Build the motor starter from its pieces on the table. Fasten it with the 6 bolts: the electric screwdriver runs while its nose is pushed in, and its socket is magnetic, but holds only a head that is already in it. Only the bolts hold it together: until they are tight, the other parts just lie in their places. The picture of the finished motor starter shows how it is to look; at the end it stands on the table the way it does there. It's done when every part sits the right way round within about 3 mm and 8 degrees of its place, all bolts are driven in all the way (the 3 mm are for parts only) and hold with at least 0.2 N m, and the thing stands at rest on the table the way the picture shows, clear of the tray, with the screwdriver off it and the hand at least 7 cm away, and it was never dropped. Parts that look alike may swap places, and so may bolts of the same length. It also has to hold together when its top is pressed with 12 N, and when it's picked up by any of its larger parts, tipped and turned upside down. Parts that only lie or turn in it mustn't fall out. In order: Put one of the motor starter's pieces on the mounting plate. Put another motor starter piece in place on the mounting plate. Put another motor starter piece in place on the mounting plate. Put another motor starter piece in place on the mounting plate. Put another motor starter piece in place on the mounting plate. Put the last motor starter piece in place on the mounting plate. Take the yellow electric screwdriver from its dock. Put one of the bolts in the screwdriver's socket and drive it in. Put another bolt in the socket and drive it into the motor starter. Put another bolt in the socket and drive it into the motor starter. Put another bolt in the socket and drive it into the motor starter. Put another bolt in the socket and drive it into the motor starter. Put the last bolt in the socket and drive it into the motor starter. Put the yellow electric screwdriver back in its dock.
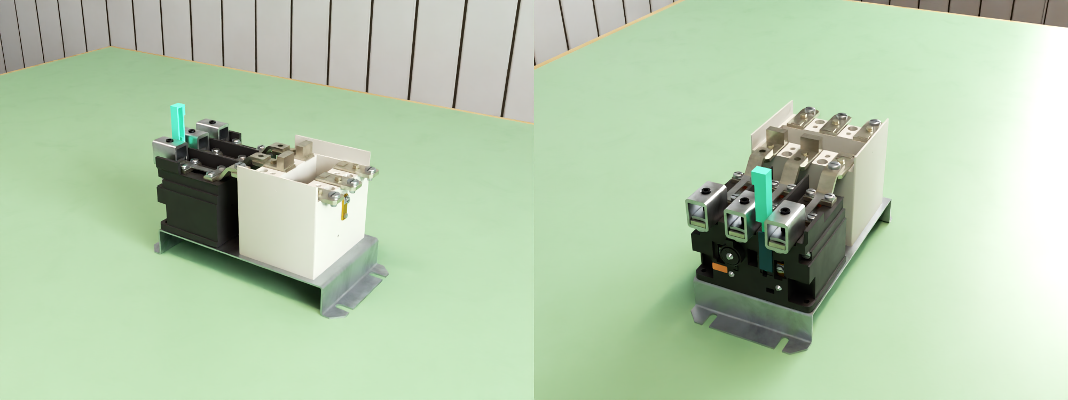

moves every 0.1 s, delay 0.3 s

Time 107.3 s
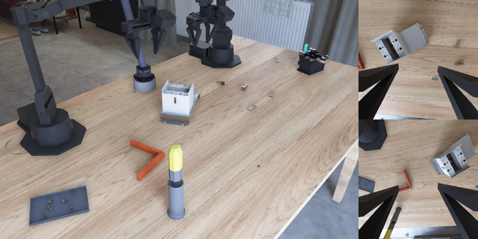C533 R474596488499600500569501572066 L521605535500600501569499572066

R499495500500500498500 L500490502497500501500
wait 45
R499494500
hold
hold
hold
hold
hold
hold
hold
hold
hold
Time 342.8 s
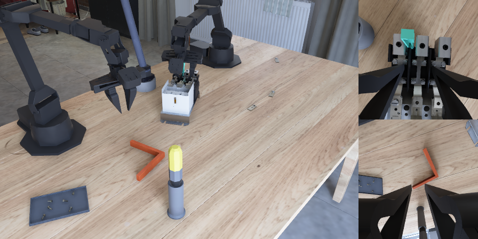C533 R461623449511599497582492557022 L505640542512595527596496473047

L538456485490506505500
L550463483490508505494
L559471483491510504500
L563480484491511503500
L564491485493512502500
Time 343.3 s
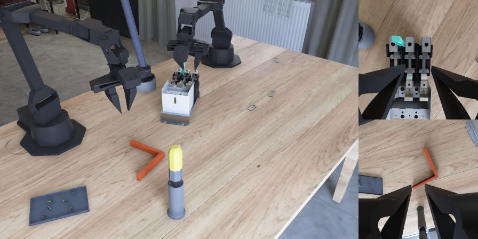C533 R461623449511599497582492557022 L511630538510597521595498467041

L559499486494511501496
L549504489496510501500
L540507491497508501500
L533510492498507501500
L534516492498508500497
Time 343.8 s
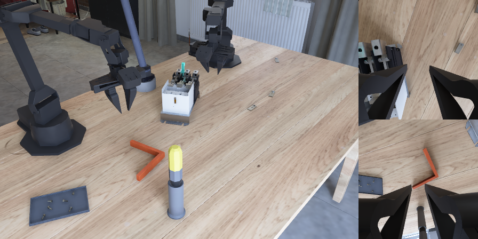C533 R461623449511599497582492557022 L536633531510598516587499451037

L542523491498510500500
L550530490498512501500
L556532489497513502500
L556532490497512502500
L552530492496511502500
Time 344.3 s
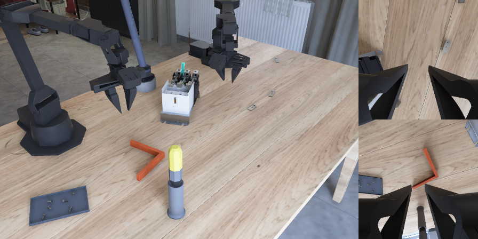C533 R461623449511599497582492557022 L550641528511599513580500440034

L543529494496509502500
L531528497496507502500
L519524498
L510519499498502501500
L504512499
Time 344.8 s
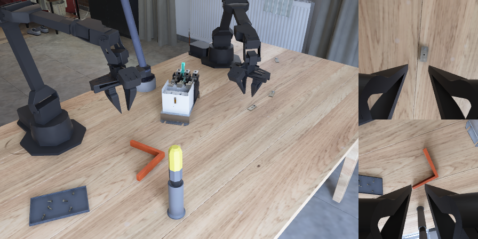C533 R461623449511599497582492557022 L568654525509599508570499428034

hold
hold
hold
hold
hold
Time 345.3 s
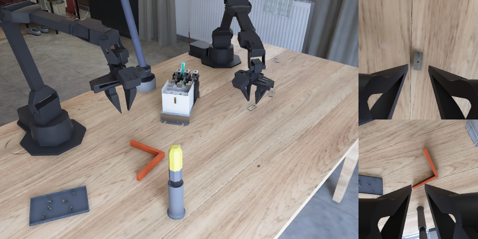C533 R461623449511599497582492557022 L570660525509599507568499427034

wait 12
L501497499499500500503
L500499499499501500500
L500501499500501499493
L500505499
L499510499501501498500
L499511499
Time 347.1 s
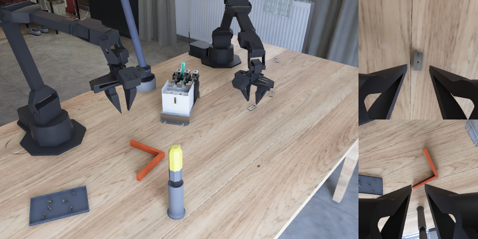C533 R461623449511599497582492557022 L570660525509599507568499427037

L498512499501501498500
L499509499
L499505498
L499502498
hold
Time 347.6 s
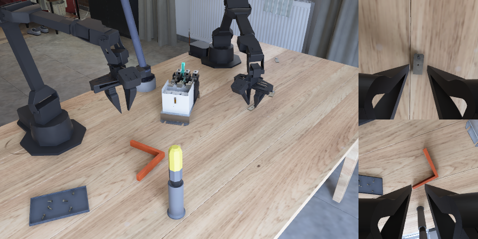C533 R461623449511599497582492557022 L570664525510599509567500426030

hold
L499497498499500500470
hold
hold
hold
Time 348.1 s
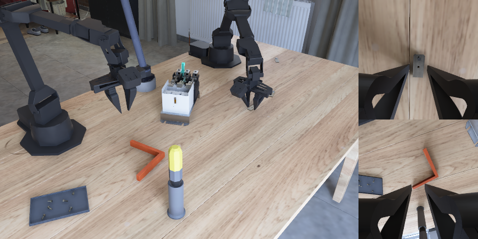C533 R461623449511599497582492557022 L570667525511599510567500426030

hold
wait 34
R501495500500501499505 L499495498498500500500
R507495502502502497500 L501485495496500500500
R515495505505505495503 L502471492494499500500
R529494511511510491500 L502461491493498501500
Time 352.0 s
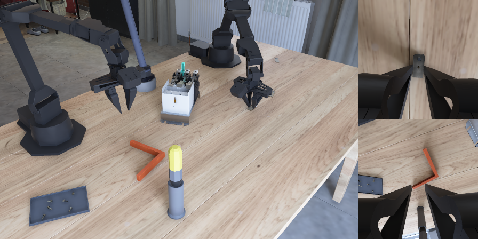C533 R461623449511599497582492557022 L570667525511599510567500426016

R543492516518515487507 L501453490492496504500
R556489520524520485500 L498447487489492510500
R566487523530523484507 L494447484487488517500
R570486524534525485500 L489449480484484525500
R571486523536526486507 L484451477482480531500
